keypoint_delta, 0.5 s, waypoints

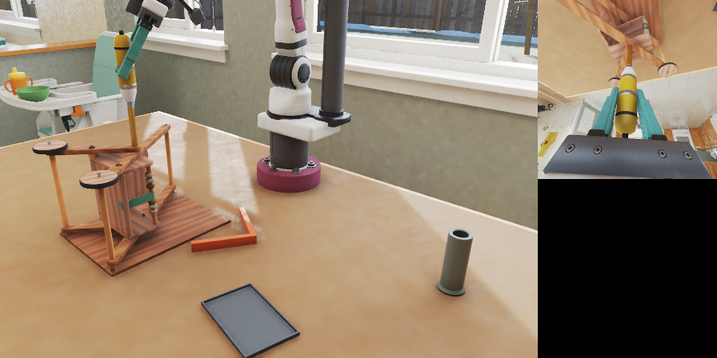R -271 157 873, -48 86 -18, 36 0 -93, 31. Camera 1261, 0 40 92, 100 0 0

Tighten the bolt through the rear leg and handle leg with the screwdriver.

R500497500511500472489500528
